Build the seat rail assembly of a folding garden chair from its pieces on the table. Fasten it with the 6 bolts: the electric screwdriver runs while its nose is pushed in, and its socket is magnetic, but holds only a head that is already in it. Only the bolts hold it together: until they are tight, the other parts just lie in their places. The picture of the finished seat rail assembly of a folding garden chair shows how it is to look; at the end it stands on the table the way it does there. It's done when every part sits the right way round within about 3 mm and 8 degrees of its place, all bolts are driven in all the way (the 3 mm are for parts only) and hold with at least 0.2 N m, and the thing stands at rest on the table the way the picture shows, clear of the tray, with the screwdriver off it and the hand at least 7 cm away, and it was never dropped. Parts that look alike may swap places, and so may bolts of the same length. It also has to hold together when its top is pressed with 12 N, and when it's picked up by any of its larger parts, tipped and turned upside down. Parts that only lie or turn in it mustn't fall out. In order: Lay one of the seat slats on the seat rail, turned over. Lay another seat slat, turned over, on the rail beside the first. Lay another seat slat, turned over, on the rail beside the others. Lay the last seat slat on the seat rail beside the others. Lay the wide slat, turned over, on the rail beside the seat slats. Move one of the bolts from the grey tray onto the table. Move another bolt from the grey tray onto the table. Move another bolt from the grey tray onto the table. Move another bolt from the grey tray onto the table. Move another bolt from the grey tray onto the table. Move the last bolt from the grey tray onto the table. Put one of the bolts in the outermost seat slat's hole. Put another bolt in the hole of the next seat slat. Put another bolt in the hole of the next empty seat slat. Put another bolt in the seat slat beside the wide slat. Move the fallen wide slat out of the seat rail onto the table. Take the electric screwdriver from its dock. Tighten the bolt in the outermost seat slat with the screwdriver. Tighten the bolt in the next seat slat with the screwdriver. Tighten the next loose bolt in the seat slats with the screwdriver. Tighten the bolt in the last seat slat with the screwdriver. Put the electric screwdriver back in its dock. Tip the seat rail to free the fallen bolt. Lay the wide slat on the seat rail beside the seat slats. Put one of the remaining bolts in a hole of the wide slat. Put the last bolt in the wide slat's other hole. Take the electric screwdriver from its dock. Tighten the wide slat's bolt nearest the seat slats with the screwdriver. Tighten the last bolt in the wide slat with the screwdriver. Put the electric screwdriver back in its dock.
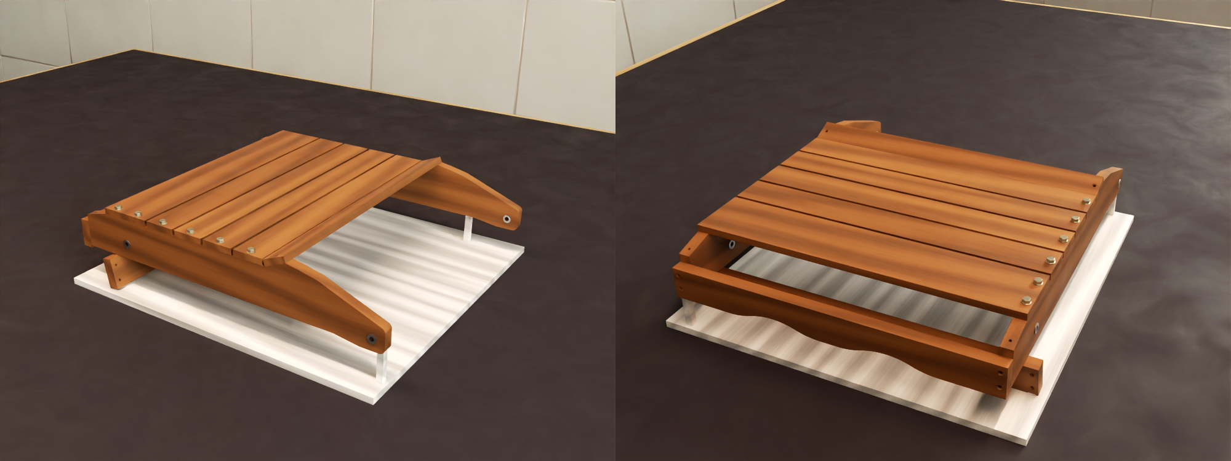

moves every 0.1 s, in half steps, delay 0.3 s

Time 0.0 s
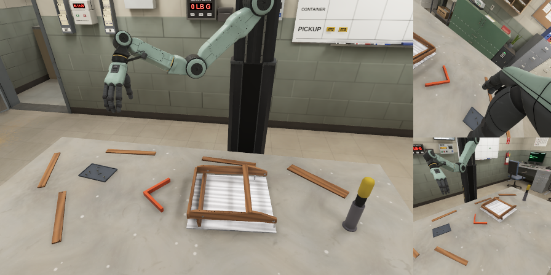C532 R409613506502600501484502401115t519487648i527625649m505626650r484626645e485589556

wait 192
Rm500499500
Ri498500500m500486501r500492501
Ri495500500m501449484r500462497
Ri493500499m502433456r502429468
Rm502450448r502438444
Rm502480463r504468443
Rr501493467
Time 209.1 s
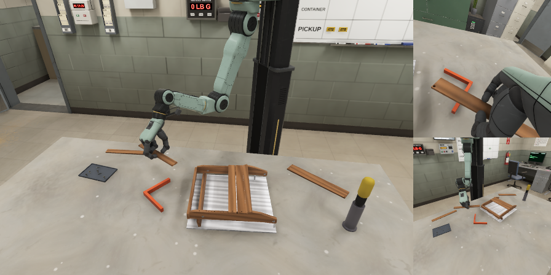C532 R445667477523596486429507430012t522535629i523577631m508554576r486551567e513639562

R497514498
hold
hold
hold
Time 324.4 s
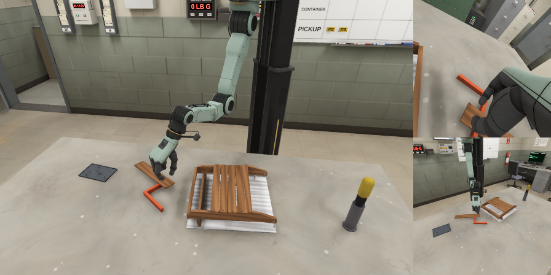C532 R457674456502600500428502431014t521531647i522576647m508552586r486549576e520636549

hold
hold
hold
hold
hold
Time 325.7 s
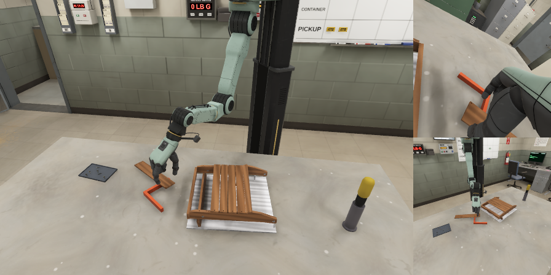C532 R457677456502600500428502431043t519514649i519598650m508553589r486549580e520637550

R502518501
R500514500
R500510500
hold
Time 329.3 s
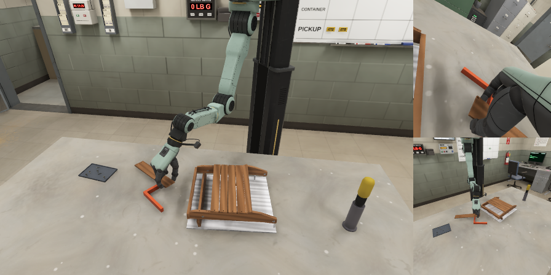C532 R457682456502600500428502431027t520525649i520588650m508554576r486551568e521637551

R469410529
R464410535
R464410538
R464410538
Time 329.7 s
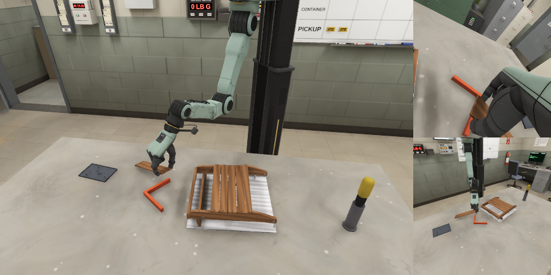C532 R453666459502600500428501431027t520525649i520588650m508554576r486551568e519636550

R462410538500502497500t500510498i501491499
R459412542493506492500i501491499
R455416546486512489500i501491499
R453428547478522483500t500509499
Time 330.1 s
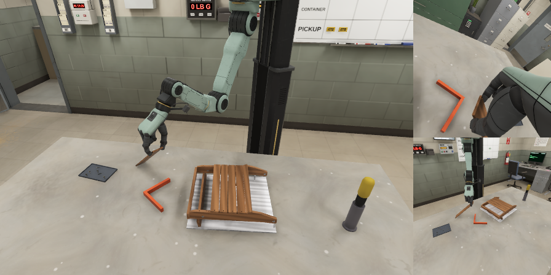C532 R446646467502600499428501431025t520526649i520586650m508554576r486551568e513634549

R454442538472530478500
R458458508468534479500i501491498
R463474476468538485500t501509498
R469490442472540490500
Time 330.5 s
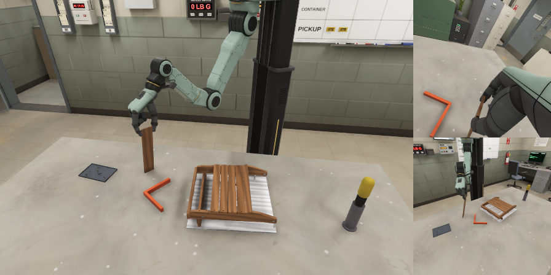C532 R437629476512598485419500441022t519528648i520584650m508554576r486551568e503630549

R474500418474542494500
R475504406474544497500
R477506404474544497500
R477506404473542499500
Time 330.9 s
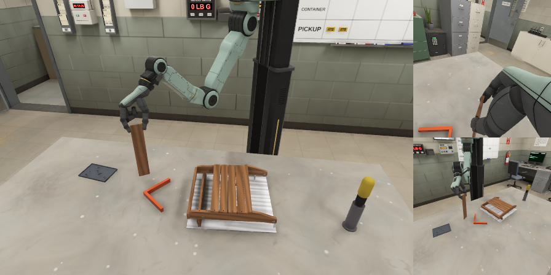C532 R430624470515591461407500463022t519528648i520584650m508554576r486551568e500628550

R478506408472540500500
R484516433464534500500
R491526467458526502500
R500534516459514503500
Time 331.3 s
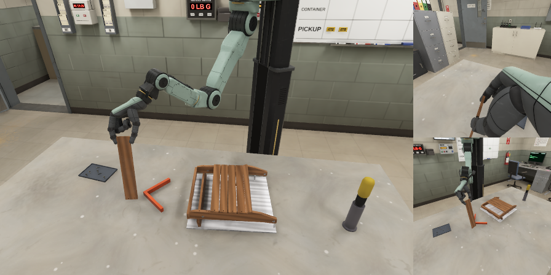C532 R423625446500580440400499499022t519528648i520584650m508554576r486551568e502624541

R510532554464506507500
R514526578475502506500
R517520585
R515520584496500502500
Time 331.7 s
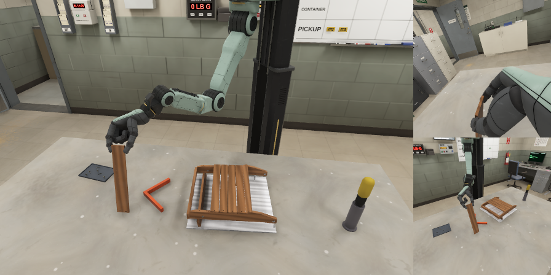C532 R421630441489559420401501515022t519528648i520584650m508554576r486551568e508629543

R515524581
R515528581
R515530581
R514536578503498500500
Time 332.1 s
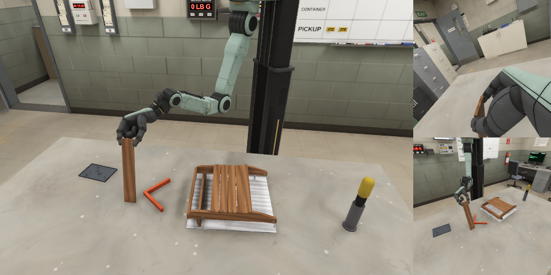C532 R424635459487552416401501516022t519528648i520584650m508554576r486551568e517639560

R514542575506498499500
R512546571510500497500
R510550567511500499500
R510556562511500499500
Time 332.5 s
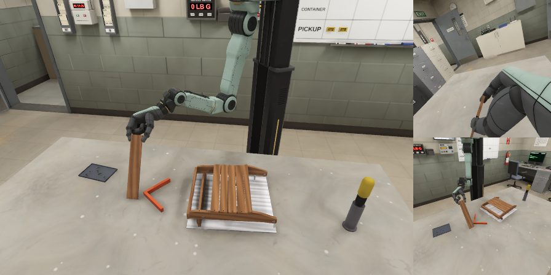C532 R427642477487553416401500515022t519528648i520584650m508554576r486551568e525645572

R511560557512500497500
R509564553512500497500
R507568549512500497500
R506574543512500497500t501509499
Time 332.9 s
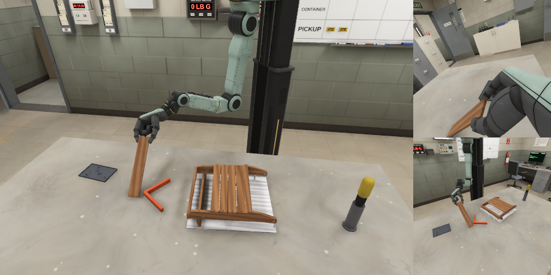C532 R430652491488559420401500515022t519528648i520584650m508554576r486551568e534647581

R506576538512500497500
R506578531511502499500
R506578525
R503566518503500500500
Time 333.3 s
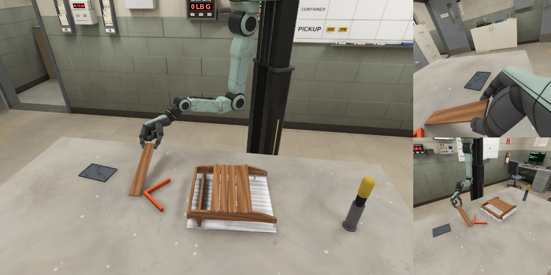C532 R432668502490566426401501515022t519528648i520584650m508554576r486551568e540648587

R501550511
R501536506
R500524503
R502510501
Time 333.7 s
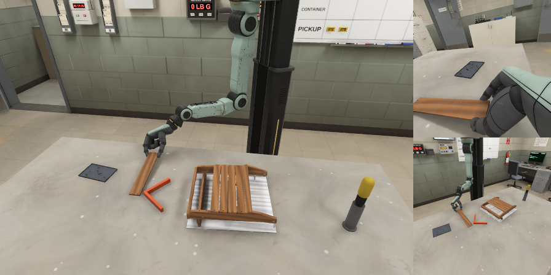C532 R433686508490570429401501515022t519528649i520584650m508554576r486551568e543649589

R502504501
hold
hold
Rt500509498
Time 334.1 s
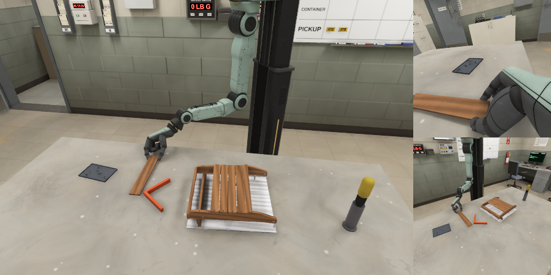C532 R433690508490570429401501515022t520528649i520584650m508554576r486551568e544648589

Rt500507499i501494499
Rt500502500i500498500
Rt500499500i500501500
hold
Rt500499500i500501500
Ri500502500
Rt500497500i500504500
Rt499492500i499509500m500499504r500499503
Rt498487499i499514500m500499507r500498507
Rt498485499i499517500m500500507r500497508
Rt498487499i499515500m500500507r500498507
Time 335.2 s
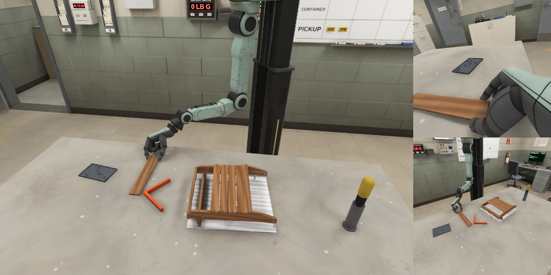C532 R433690509490570429401501515025t521526649i520586650m508554576r486551568e544649589

Ri499510500m500500506r500499505
R500500500m500499505r500500503
R500488503t500503501i500497500r500500502
R501470506503500500500t500506501
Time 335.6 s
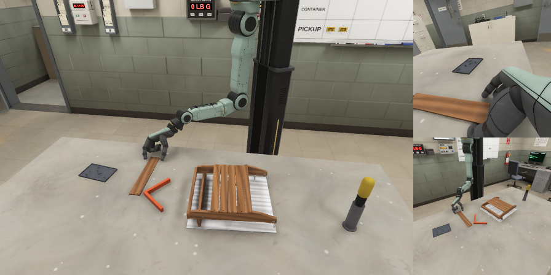C532 R433690509490570429401501515048t520511648i520602650m508553584r486548576e544649589

R498452496514500498500i500494500m500500501
R497444482525500494500t501505500i500495500
R494452469531500494500t501516498i501484499m500500497r500501497
R491462460535498495500t502527496i503474497r500500496
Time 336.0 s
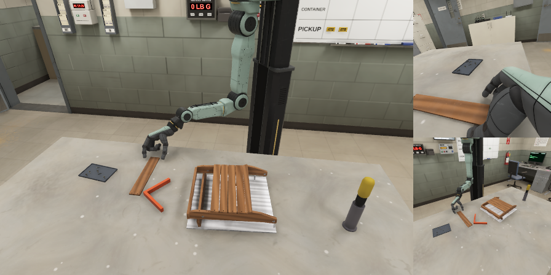C532 R433688509490570430401501515050t519509648i520604650m508552589r486548579e544649589

R491468457536498493500t500496500i500504500m500500501r500500501
R493470461533500493500
R497478472524500496500
R498484483515500497500
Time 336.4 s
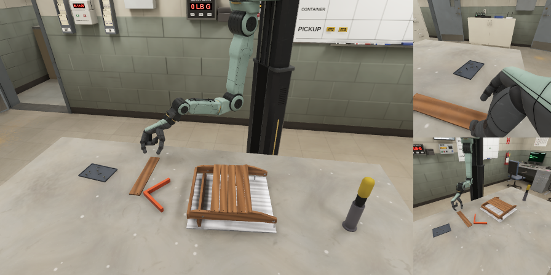C532 R432678506492583444401501516029t520523648i520590649m508552588r486549578e535648582

R499492492
hold
hold
hold
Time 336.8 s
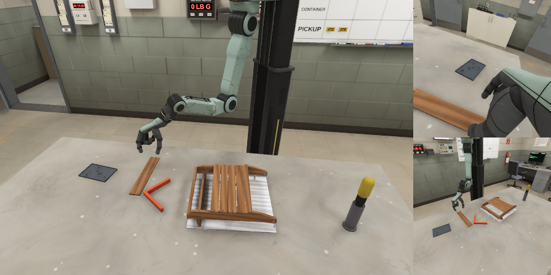C532 R431672499495593464401501516042t520515648i520598650m508552590r486548580e526645572

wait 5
Rt500496501i500505501
Rt499488501i499514501
Rt500480501i500520500
Rt500480499i500517499
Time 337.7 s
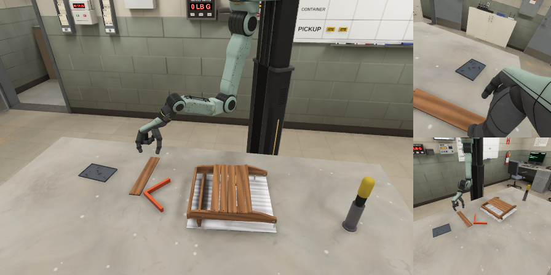C532 R431672499496593465401502516042t520514648i520599650m508552590r486548580e525645572

Rt501485498i501512498
Rt500493498
Ri500503499
hold
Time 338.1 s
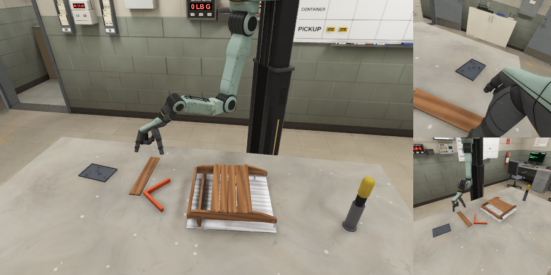C532 R431672499496593465401502516073t519494649i519620650m508552590r486548580e525645572

hold
R499502494503500500500t500507501i500492502
R496504479506500499500t500511502i500488502
R491508457511498496500t500513501i500489501
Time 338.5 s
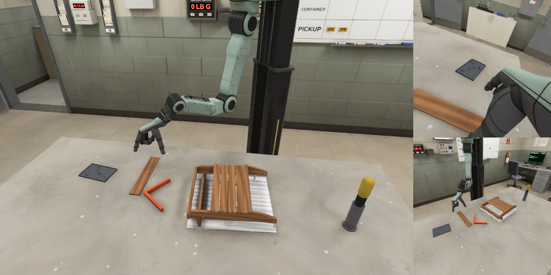C532 R431672499496593465401502516083t519487647i520626648m508552590r486548580e525645572

R488514429516498493500t500512500i500492500
R485516416519500492500t500510500i500492500
R487516420519500495500t500509500i500491500
R490512436515500497500t500508496i500490495
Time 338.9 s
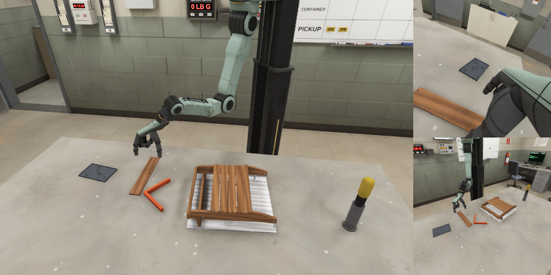C532 R430674492498596470401503515063t520500649i520612650m508552590r486548580e522643567

R494506459510500497500t500510489i500490489
R496502479504500498500t501510484i501490484
Ri500496492
Rt502504490i502497492
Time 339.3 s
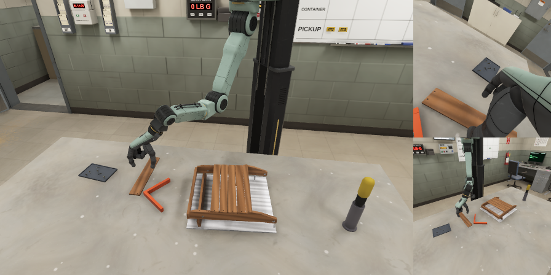C532 R427677476502599483401505516044t520513647i520599647m508552590r486548580e512634550

R500500500i501498495
hold
Rt501500499
Rt499500500
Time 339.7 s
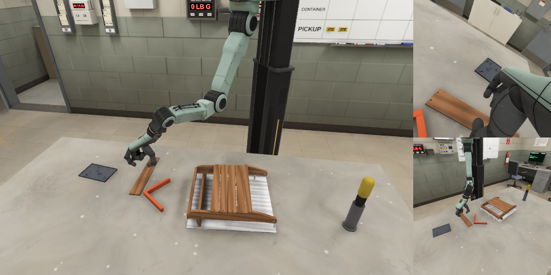C532 R427677475503599484401505516031t522522630i522591633m508552590r486548580e510632547

Rt499500500
hold
hold
hold
hold
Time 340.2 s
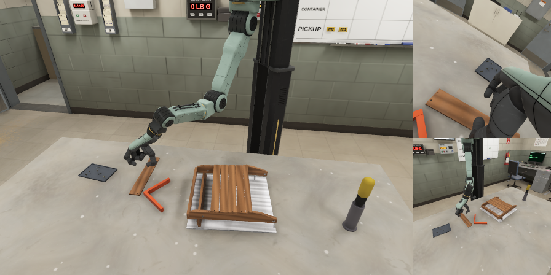C532 R427677475503599484401505516030t521523629i522590630m508552590r486548580e510632547

R500504500
R501516498
R502530497
R502548497499498502500
R504560498
R503552500
R501538498
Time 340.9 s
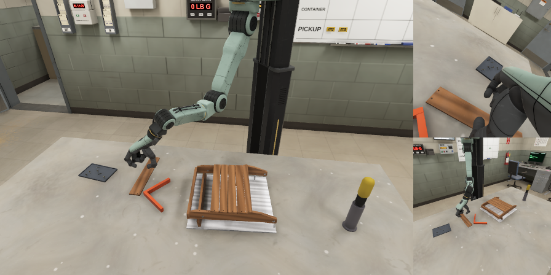C532 R427680475503599484401506516030t521523629i522590630m508552590r486548580e511632547

R500526500
R500516500
hold
R502502501
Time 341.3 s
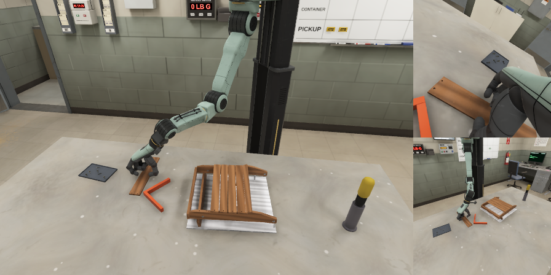C532 R428692474503599484401505515030t521523629i522590630m508552590r486548580e511633548

hold
hold
hold
hold
Rt501502500i500498500
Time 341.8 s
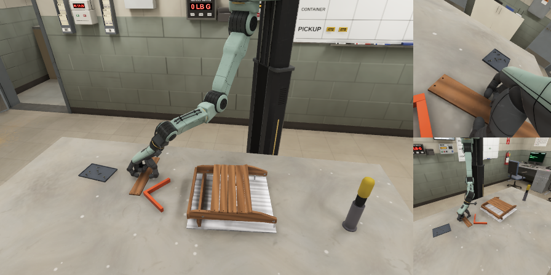C532 R428694474502599484401505515030t521523629i522590630m508552590r486548580e511633548

Rt501505500i500495500
hold
Rt500504500i500500501
Rt500502499i500498499m500500499r500500499
Rt501505499i501495499m500500497r500500497
Rt500507498i501493498m500499496r500500496
Rm500500496r500500496
Rt500508498i501492498m500500496r500500497
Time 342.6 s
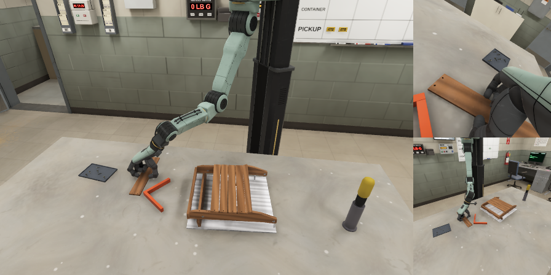C532 R428694474502599484401505515025t522526629i522588630m508552589r486548579e511633548

Rm500500496r500500497
Rm500500496r500501497
Rm500500496r500501497
R500492500m500500496r500501497
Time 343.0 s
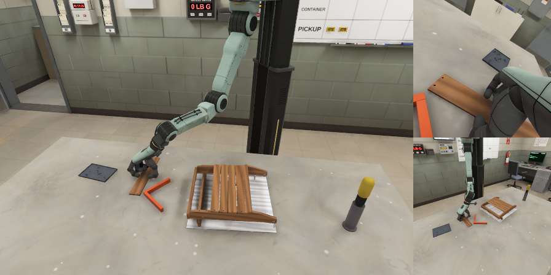C532 R428694474502599484401505515025t522526629i522587630m508552584r486548574e511633548

R498480499m500500497r500501497
R498470499m500501497r500501497
R500470500t501508498r500501498
R500480500m500502499r500502498
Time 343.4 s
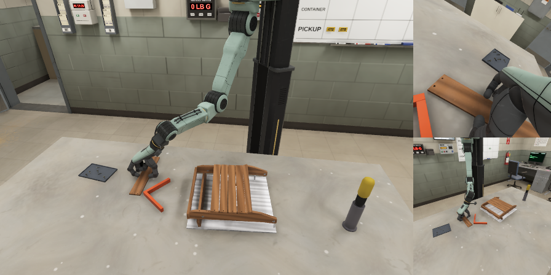C532 R428694474503599484401505515025t522526629i522587630m508552579r486550571e511633548

Rm500501499r500501499
Ri501493498
hold
hold
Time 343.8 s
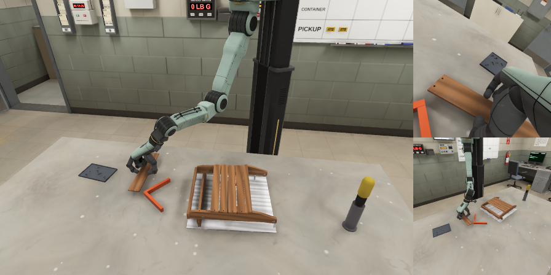C532 R428688474502599484401505515026t522526629i522587630m508553576r486551568e511633548

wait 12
R504488498
R512474494
R522452489498498499500
R532426482
R544418477501498498500
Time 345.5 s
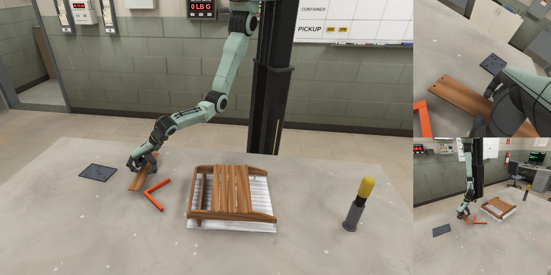C532 R428686473502599484401505515026t522526629i522587630m508554575r486552567e512633548

R555424470501498498500
R565442460500498497500
R576460453501498496500
R584478452501496496500
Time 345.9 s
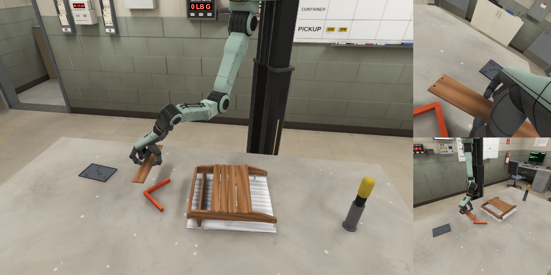C532 R435673470503599483401505514026t522526629i522587630m508554575r486552567e514633546

R588490450
R588498450500498497500
R590498449498496496500
R588498450
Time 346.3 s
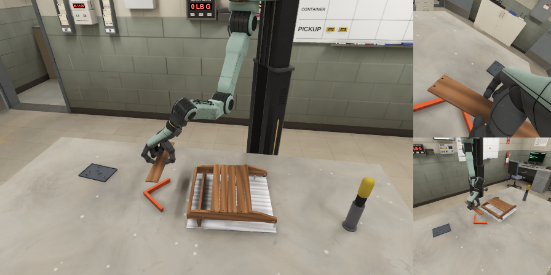C532 R454663459505598483401507512026t522526629i522587630m508554575r486552567e519632541

R587500452500498497500
R587504452500496497500
R586506451498496496500
R579512456
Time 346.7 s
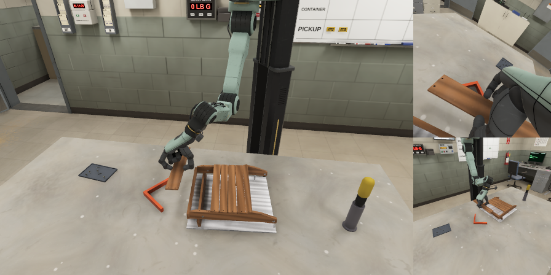C532 R474663448507598482401508510026t522526629i522587630m508554575r486552567e526631536

R568518463500498497500
R549514470
R531508481500498497500
R513506493
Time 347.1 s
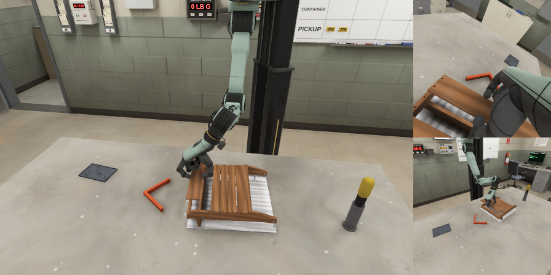C532 R492665438509598482401510508026t522526629i522587630m508554575r486552567e533628531

R504502498
Rt500508497
hold
hold
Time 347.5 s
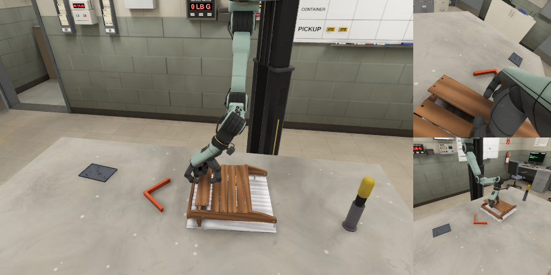C532 R498667434510598483401511507026t522526629i522587630m508554575r486552567e536627528

hold
hold
hold
hold
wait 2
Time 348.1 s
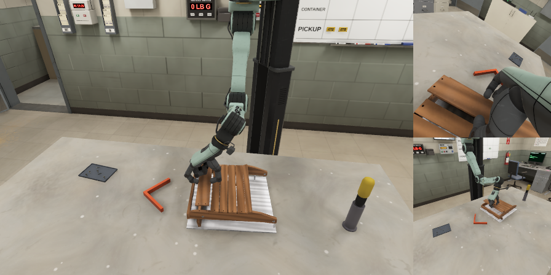C532 R498667434510598482401511507026t522526629i522587630m508554575r486552567e536627528

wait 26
R500508500499500502500
R500518500
R500526500500500503500
R498526499
R500522500
R500516500499500502500
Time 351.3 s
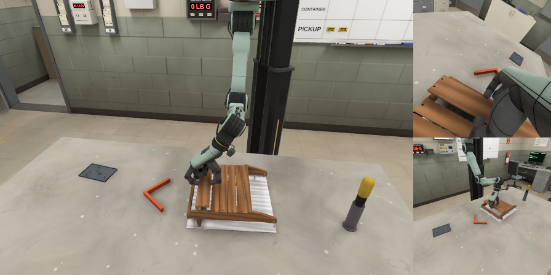C532 R498670434509598482401511507026t522526629i522587630m508554575r486552567e536627528

R499508502
R499502502
hold
hold
